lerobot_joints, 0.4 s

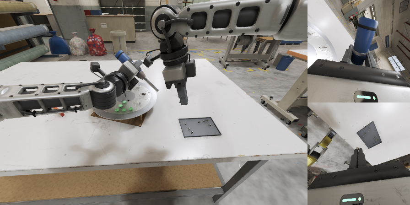R joints 117 21 -106 91 -66 103 -3, 417 -120 171, -12 -30 -95, 93 -38 0, 2. L joints 88 35 -97 110 -9 -54 -32, 591 29 212, 93 -36 -1, -23 -61 76, 34. Torso joints 270. Base. Head -4 38. Camera 126 -6 395, 78 -6 -62, -7 -100 0
{"right_j1.pos": 117.3, "right_j2.pos": 21.2, "right_j3.pos": -106.1, "right_j4.pos": 91.4, "right_j5.pos": -65.6, "right_j6.pos": 102.9, "right_j7.pos": -2.7, "right_grip.pos": 2, "left_j1.pos": 87.9, "left_j2.pos": 34.8, "left_j3.pos": -96.8, "left_j4.pos": 109.7, "left_j5.pos": -9.1, "left_j6.pos": -54.1, "left_j7.pos": -32.4, "left_grip.pos": 31, "t1.pos": 269.6, "forward.pos": 0.0, "left.pos": 0.0, "turn_left.pos": 0.0, "pan.pos": -4.1, "tilt.pos": 38.1}

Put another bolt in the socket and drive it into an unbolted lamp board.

{"right_j1.pos": 117.6, "right_j2.pos": 21.2, "right_j3.pos": -106.0, "right_j4.pos": 91.3, "right_j5.pos": -65.4, "right_j6.pos": 103.2, "right_j7.pos": -2.8, "right_grip.pos": 0, "left_j1.pos": 80.0, "left_j2.pos": 39.6, "left_j3.pos": -91.2, "left_j4.pos": 126.9, "left_j5.pos": -11.2, "left_j6.pos": -65.4, "left_j7.pos": -16.4, "left_grip.pos": 0, "t1.pos": 266.6, "forward.pos": 0.0, "left.pos": 0.0, "turn_left.pos": 0.0, "pan.pos": -4.1, "tilt.pos": 38.1}
